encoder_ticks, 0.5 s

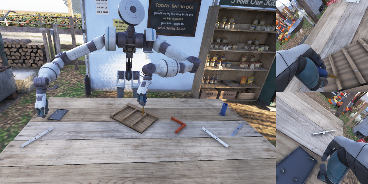R joints 24 67 -8 88 66 -51 1, 631 -652 30, -9 0 -100, 100 0 -9, 2, tips 24 42 133, 27 74 135, 9 54 93. L joints 90 45 -80 118 47 -74 42, 655 87 160, -2 18 -98, -87 49 11, 22, tips 20 -31 153, 32 -74 154, 9 -72 155. Torso joints 479. Base. Camera 1712 -74 750, -90 10 -43, 8 100 5
2325,2807,1954,3046,2801,1466,2061,2,24,42,133,27,74,135,9,54,93,3076,2564,1138,3393,2579,1204,2525,22,20,-31,153,32,-74,154,9,-72,155,479,0,0,2048

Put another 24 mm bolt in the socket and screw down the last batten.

2327,2807,1954,3045,2801,1465,2060,1,24,43,133,27,74,135,9,54,92,3073,2568,1139,3393,2578,1209,2524,7,23,-60,145,30,-59,148,9,-61,150,479,0,0,2048
